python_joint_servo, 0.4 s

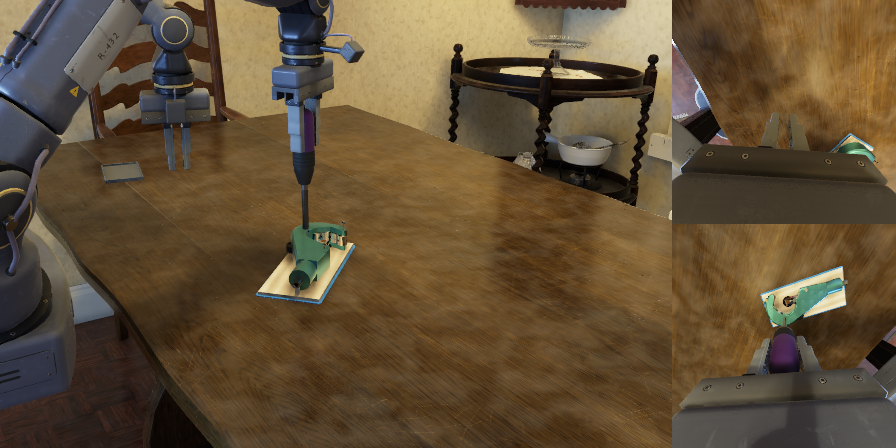R joints -28 51 -8 62 -13 76 87, 566 -24 188, 1 -1 -100, -86 -50 0, 35. L joints -34 30 -32 108 -6 48 80, 432 171 124, 0 -1 -100, 94 -34 0, 13. Torso joints 456. Base. Camera -16 -1023 511, 50 78 -37, 84 -54 1
right.servo_j([-0.492, 0.893, -0.143, 1.076, -0.230, 1.319, 1.510])
right.gripper.move(0.035)
left.servo_j([-0.602, 0.528, -0.556, 1.878, -0.109, 0.840, 1.396])
left.gripper.move(0.013)
torso.move(0.456)
base.move(0.000, 0.000, 0.000)

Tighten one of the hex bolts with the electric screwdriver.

right.servo_j([-0.491, 0.895, -0.145, 1.090, -0.232, 1.299, 1.515])
right.gripper.move(0.001)
left.servo_j([-0.601, 0.528, -0.556, 1.877, -0.109, 0.841, 1.396])
